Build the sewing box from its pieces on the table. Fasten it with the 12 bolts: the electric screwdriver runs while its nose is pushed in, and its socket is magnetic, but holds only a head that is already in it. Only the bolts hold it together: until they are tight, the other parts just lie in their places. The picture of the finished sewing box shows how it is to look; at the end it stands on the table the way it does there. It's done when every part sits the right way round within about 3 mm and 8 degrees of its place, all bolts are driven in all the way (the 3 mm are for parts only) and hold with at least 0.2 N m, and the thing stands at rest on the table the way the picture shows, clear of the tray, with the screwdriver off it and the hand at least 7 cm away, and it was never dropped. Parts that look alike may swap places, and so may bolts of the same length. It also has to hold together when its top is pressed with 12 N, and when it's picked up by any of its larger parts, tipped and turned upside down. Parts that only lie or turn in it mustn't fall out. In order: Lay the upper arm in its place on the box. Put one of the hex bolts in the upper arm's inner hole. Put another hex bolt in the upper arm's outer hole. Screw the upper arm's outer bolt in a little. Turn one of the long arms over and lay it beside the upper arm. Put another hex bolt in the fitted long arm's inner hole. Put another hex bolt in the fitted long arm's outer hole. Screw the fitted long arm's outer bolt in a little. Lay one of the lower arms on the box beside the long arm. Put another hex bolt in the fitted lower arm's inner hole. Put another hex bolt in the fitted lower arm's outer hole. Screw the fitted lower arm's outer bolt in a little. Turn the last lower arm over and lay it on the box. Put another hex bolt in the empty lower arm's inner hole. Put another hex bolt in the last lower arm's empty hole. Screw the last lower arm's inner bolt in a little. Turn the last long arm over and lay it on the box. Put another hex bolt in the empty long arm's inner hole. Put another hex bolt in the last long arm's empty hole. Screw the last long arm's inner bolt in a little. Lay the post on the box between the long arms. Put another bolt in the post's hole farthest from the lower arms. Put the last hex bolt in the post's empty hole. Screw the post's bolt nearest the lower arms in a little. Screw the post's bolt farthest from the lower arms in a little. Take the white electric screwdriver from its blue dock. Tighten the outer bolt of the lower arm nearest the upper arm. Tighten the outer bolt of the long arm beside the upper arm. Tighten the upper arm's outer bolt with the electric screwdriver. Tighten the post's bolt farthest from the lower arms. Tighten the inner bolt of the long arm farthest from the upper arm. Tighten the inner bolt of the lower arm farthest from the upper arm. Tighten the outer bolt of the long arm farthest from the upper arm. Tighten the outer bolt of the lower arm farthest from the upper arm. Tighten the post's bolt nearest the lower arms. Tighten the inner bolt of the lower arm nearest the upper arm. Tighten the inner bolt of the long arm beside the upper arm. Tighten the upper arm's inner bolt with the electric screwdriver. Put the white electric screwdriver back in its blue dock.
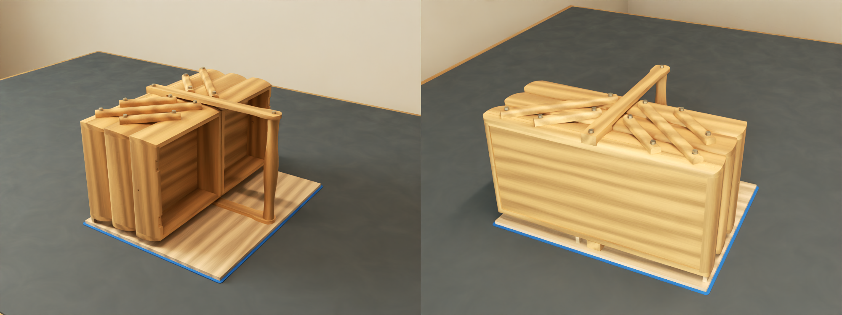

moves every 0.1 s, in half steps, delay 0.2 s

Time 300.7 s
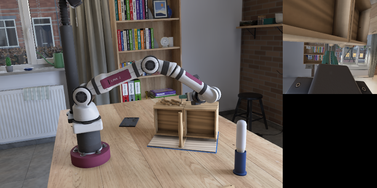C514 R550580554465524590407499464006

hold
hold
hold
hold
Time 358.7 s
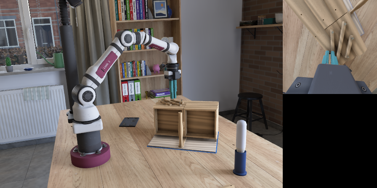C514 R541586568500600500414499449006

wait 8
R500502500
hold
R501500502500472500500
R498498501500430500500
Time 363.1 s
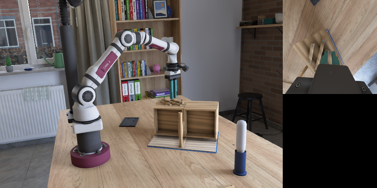C514 R540586567500600500582500558012

R499500498500604500500
R500500500500604500500
R500500500501604502500
R500500500501604502500
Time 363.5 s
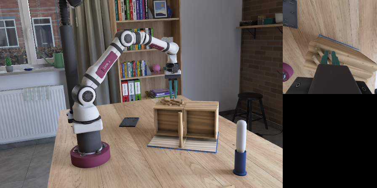C514 R540586568501600500600499495012

R500500500500604500500
R500500500500604500500
R500500500500602500500
R500500500501604502500
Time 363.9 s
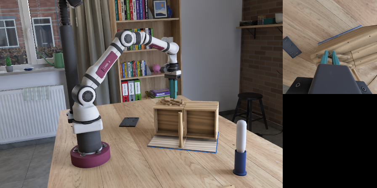C514 R541586568500600499561499421012

R498500501501604502500
R497500499500604500500
R500498500500604500500
R502498499500604500500
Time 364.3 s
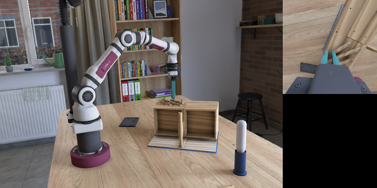C514 R541586568499600499490499400012

R502500499500604500500
R500502500500602500500
R500502500500576500500
R500500500500536500500
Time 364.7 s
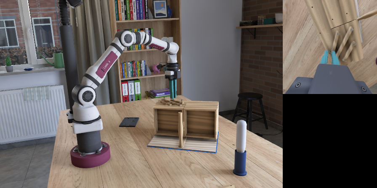C514 R541585568499600499424499435012

hold
R500500500500500500494
hold
hold
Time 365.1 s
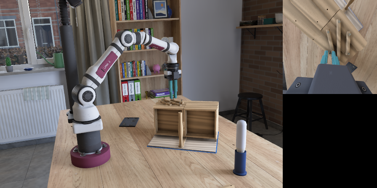C514 R541586567499600499406499465012

hold
hold
hold
hold
R500500500500474500500
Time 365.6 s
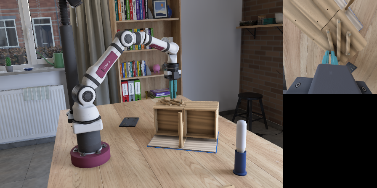C514 R541586567499600499407499465006

R500498500500434500500
R500498500500406500500
R500498500500396500500
R500498500500396500500
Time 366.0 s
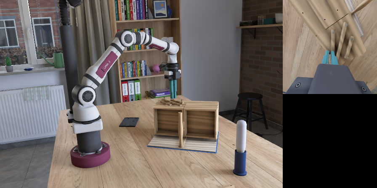C514 R541586568499600499422499438006

R498498501500396500500
R498498501500396500500
R498498501500396500500
R498498501500396500500
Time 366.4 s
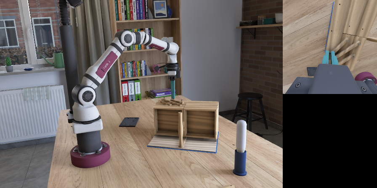C514 R541586568500600499487499401006

R500500500500396500500
R500500500500396500500
R500500500498396501500
R500500500498398501500
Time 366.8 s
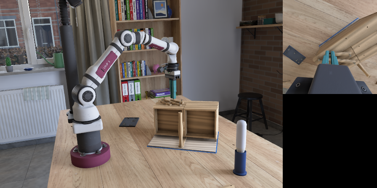C514 R541585568500600500559499419006

R500500500500396500500
R502502499500396500500
R502502499500396500500
R503502501500396500500
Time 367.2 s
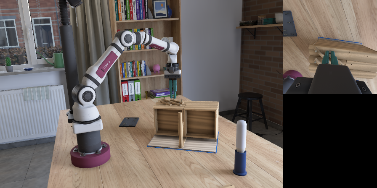C514 R540585568500600499596500473006

R501500502502396499500
R500500500501396497500
R498500501499396498500
R500500500500398500500
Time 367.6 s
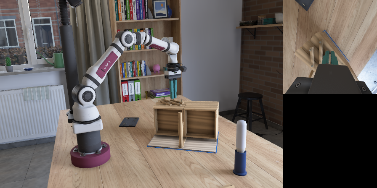C514 R540586567500600500583500555006

R500500500500398500500
R499500498500422500500
R499500498500462500500
hold
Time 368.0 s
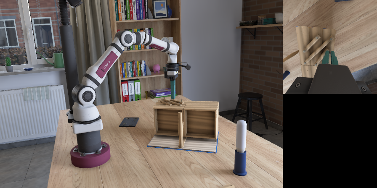C514 R541586567500600500532500595006

hold
hold
hold
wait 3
R501498502
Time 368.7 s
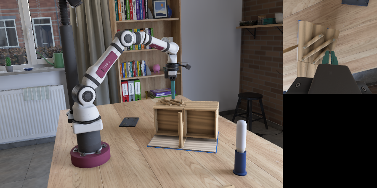C514 R541585567500600500516499599006

hold
R500496500
R499496498
hold
hold
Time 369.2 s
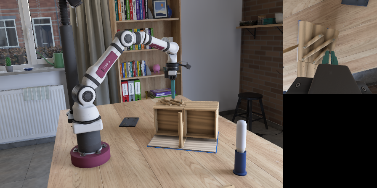C514 R541585567500600500516500599006

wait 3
R500496500
R500492500
R501488502
R501488502
R497488499
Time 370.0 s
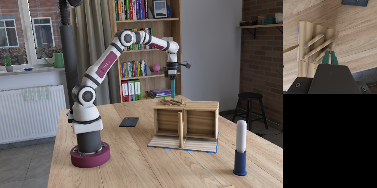C514 R541584567500600500516500599006

R492488497
R489492494
R488496492
R490500491
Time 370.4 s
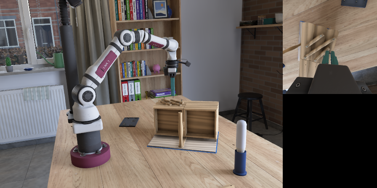C514 R540581567500600500516500599006

R493502492
hold
R497500499
hold
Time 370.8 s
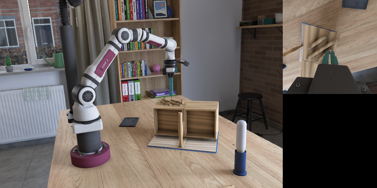C514 R538581565500600501516499599006

R500500500
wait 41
R502502499
R504504499
R506506498
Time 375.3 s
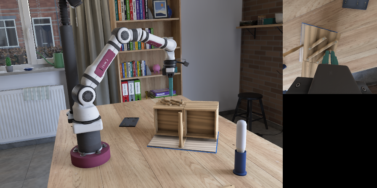C514 R538581565500600500516500599006

R506504498
R504504499
hold
R502504499
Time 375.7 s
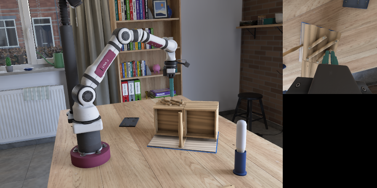C514 R539582565500600500516500599006

R500504500
R500504500
R500504500
R499504498
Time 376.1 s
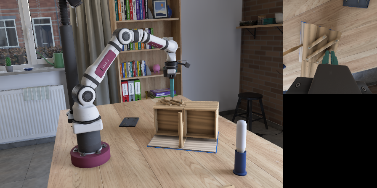C514 R539583565500600500516500599006

hold
R500500500
hold
hold
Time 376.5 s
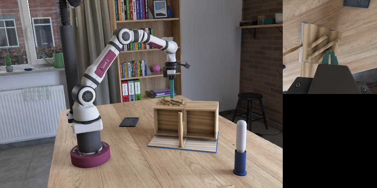C514 R539584564500600500516500599006

hold
R501500502
R501502504
R501502504
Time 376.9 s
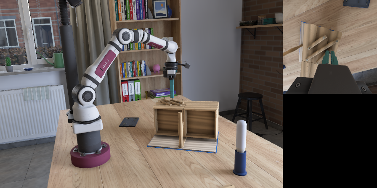C514 R539584564500600500516500599006

R501502504
R501502504
R503502503
R503502503
